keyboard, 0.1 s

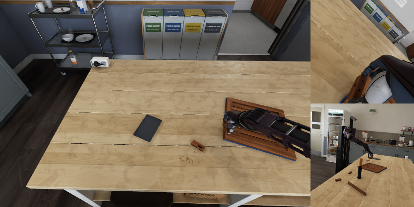R 328 575 393, -1 100 -1, 2 1 100, 33, tips 13 8 104, 13 70 105, 5 38 52, -9 36 47, -18 35 43. Base. Head 16 47. Camera 1431, 0 73 68, 100 0 0

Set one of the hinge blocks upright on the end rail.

> d11 f2 w5 e4 x15
